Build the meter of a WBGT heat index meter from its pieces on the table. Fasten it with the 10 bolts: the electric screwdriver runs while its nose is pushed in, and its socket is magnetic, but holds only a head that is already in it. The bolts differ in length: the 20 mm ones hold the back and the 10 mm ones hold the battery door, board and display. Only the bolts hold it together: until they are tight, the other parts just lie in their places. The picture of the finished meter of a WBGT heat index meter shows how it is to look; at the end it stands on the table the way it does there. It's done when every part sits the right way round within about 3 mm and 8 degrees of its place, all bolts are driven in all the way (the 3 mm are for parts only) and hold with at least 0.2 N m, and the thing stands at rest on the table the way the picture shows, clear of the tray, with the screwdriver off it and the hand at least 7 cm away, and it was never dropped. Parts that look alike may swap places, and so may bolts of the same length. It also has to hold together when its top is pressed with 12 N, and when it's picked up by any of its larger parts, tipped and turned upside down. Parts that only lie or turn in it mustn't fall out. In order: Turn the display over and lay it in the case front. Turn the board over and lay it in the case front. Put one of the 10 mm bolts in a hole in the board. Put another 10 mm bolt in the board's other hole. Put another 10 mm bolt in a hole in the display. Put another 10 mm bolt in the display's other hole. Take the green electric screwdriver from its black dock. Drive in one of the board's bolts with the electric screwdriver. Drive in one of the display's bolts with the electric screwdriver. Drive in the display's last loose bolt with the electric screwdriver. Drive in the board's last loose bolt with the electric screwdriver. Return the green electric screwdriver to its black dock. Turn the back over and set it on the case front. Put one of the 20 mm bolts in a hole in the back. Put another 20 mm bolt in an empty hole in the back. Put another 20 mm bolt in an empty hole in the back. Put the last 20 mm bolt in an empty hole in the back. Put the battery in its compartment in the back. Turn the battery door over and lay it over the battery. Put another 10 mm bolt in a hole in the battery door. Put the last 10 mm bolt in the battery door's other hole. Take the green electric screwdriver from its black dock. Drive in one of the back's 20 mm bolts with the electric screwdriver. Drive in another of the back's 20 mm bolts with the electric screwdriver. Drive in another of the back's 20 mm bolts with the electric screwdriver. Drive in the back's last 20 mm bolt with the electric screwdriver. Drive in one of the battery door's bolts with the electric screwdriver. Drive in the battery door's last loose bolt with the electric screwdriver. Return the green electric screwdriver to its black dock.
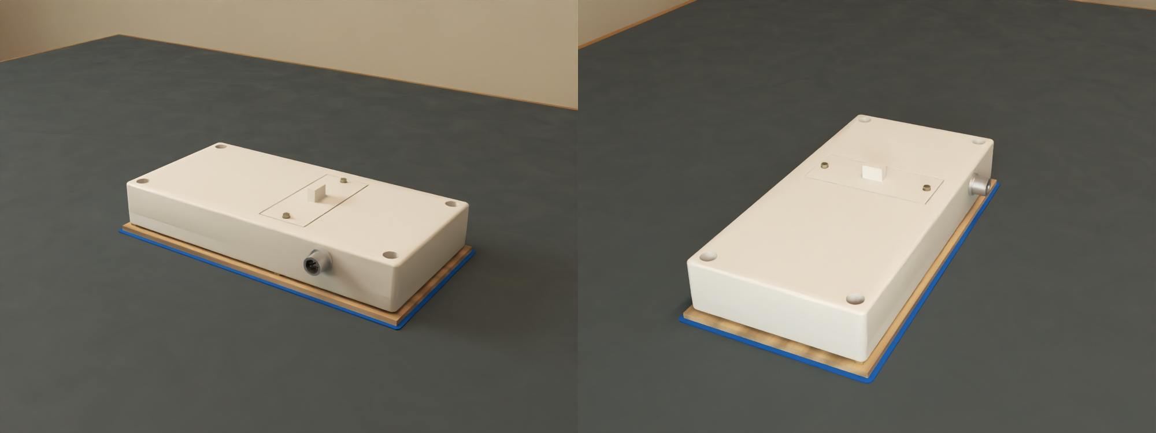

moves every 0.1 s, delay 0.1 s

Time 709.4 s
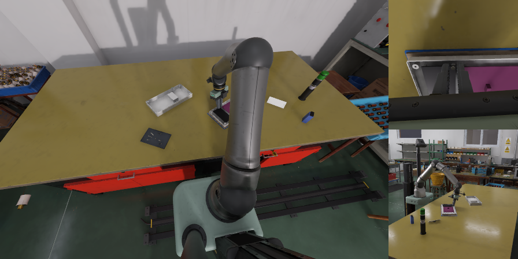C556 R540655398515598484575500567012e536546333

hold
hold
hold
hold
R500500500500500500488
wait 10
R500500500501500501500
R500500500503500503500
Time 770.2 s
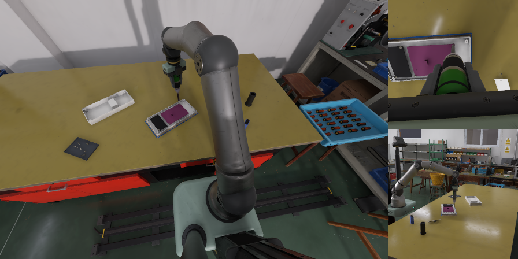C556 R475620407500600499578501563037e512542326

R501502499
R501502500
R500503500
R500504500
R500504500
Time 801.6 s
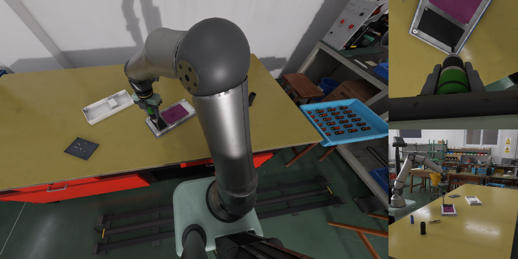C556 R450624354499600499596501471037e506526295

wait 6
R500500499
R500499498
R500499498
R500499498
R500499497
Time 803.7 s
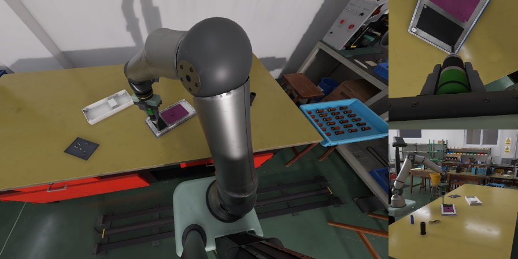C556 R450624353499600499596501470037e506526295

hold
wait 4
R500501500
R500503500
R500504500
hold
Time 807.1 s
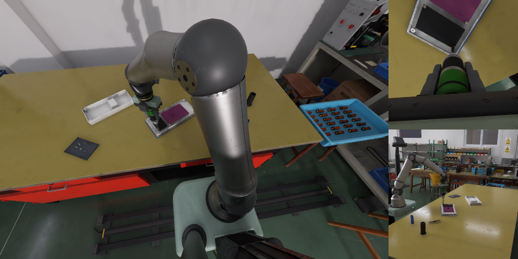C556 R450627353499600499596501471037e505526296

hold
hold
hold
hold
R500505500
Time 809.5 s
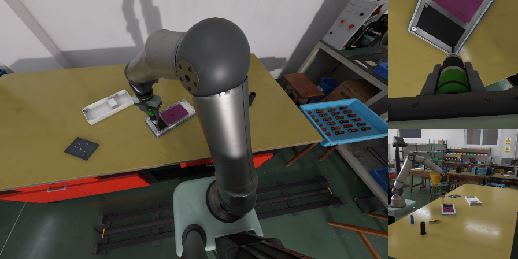C556 R450625353499600499597501474037e506526295

hold
hold
hold
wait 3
R500495501
R501487501
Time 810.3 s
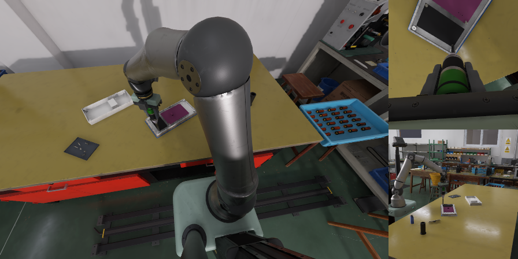C556 R450624353499600499597500474037e506526295

R506479506
R516476515
R524479523
R527483525
R522492521501500500500
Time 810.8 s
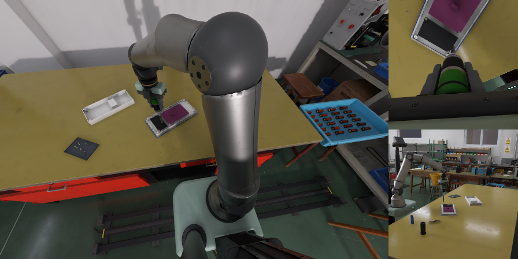C556 R459612362499600499597501474037e511524294

R514505513
R506510506
R503506502
hold
hold
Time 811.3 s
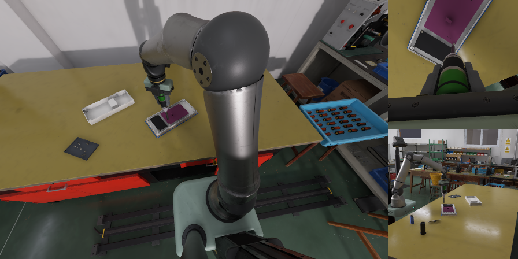C556 R463615365499600499597501474037e511525296

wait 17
R500501500
R500502499
R500503499
R500502499
R500503500
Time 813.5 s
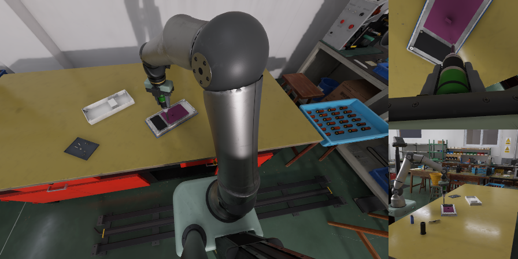C556 R463616365499600499597501474037e511525296

R500503500
R500503500
R500502499
R500502499
R500502499
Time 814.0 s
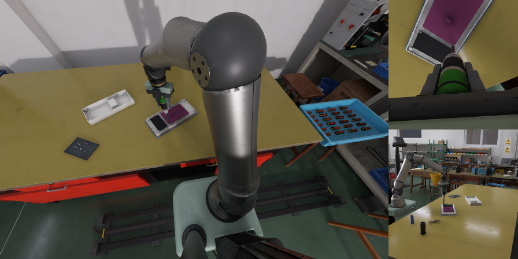C556 R463618365499600499597501474037e511525296

R500503499
R500503499
R500503500
R500503500
R500502500
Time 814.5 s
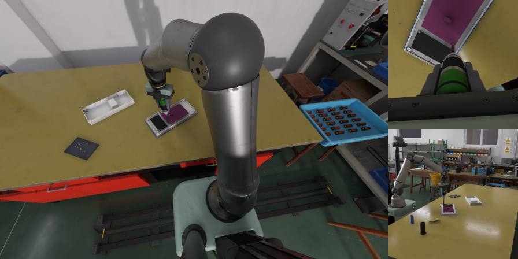C556 R463621365499600499597501474037e510525297

R500502499
R501503499
R501503499
R500502500
R500502500
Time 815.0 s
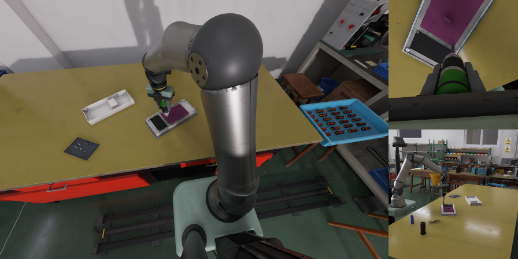C556 R463623364499600499597501474037e510526297

R500502500
R500502499
R500503499
R500503500
R500503499
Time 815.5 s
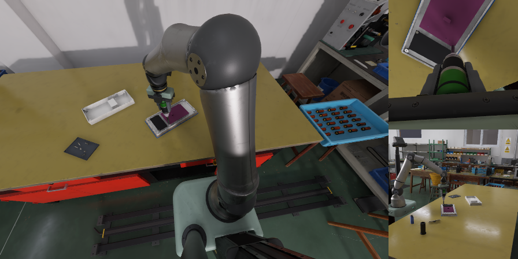C556 R463624364499600500597501474037e510526298

hold
R500503499
R500504499
hold
R500504499
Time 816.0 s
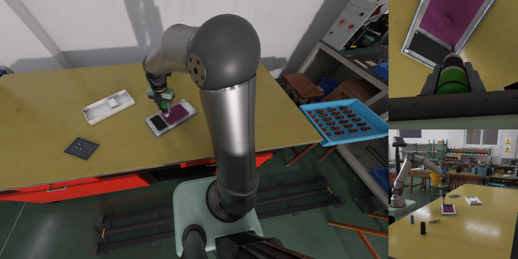C556 R463625364499600500597501474037e510526298

hold
hold
R500504499
R500505499
hold
hold
hold
hold
hold
hold
hold
hold
hold
R500505499
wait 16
R500502500
R500497500
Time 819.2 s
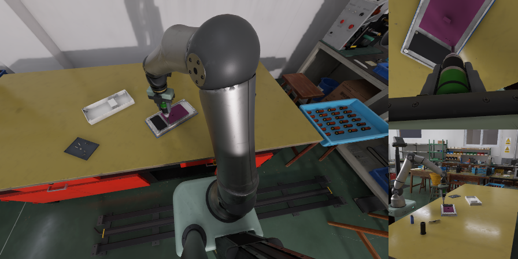C556 R463625364499600500597501474037e510526298

R500497500
hold
hold
hold
hold
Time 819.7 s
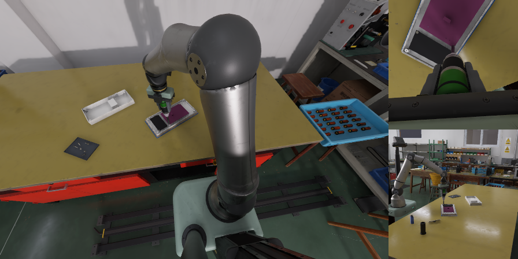C556 R463624364499600500597501474037e510526298

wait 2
R500500501
hold
R501500502
hold
R501500502
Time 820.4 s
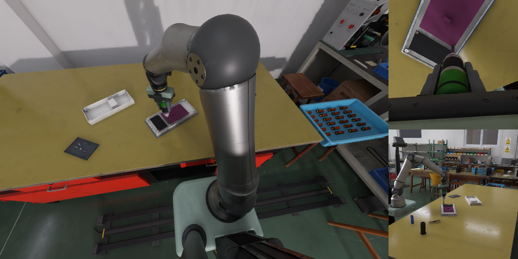C556 R463624365499600499597501474037e510526298

R501500502
R501500502
hold
hold
R500500499
hold
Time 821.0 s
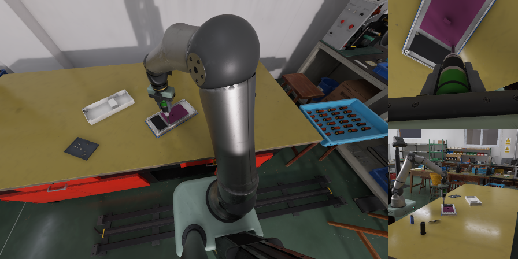C556 R464624365499600499597501474037e510526298

R500500499500500499500
hold
hold
hold
R500499500
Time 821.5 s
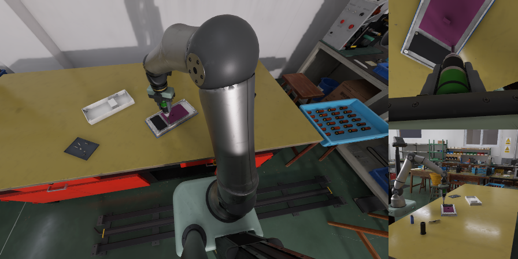C556 R464625365500600499597500474037e510526298

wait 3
R500500500
R500502500
R500504501
hold
R500504500
R500504500
hold
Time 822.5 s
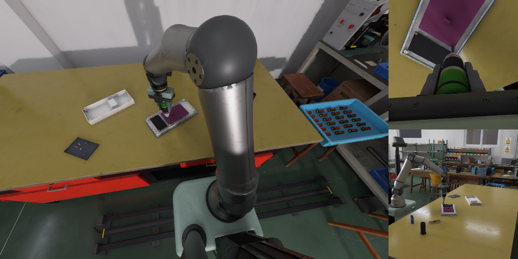C556 R463626365500600499597500474037e509526299

R500504500
hold
R500505500
hold
hold
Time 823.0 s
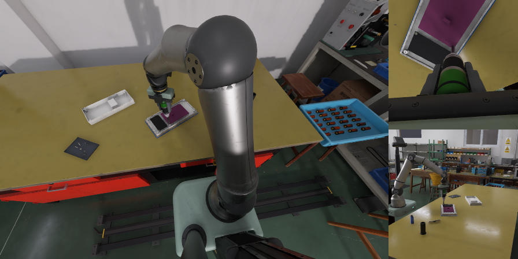C556 R463626365500600499597500474037e509527299

hold
R500504500
R500505500
hold
hold
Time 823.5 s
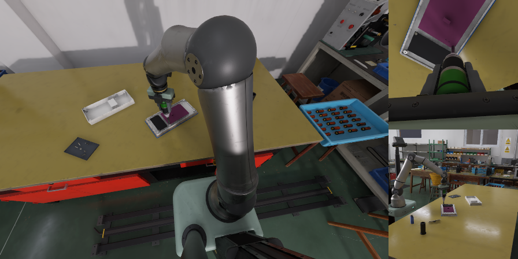C556 R463626365500600499597500474037e509527299

hold
hold
R500505501
hold
hold
